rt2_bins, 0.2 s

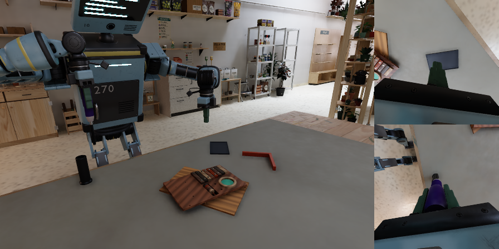R 381 -175 315, 0 2 -100, 99 11 0, 34. L 426 342 163, 0 0 -100, -48 88 0, 0. Base. Camera 1212 -281 472, -80 52 -31, 55 83 -3

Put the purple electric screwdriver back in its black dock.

0 121 104 126 128 127 136 208 128 128 128 128 128 128 255 128 128 128
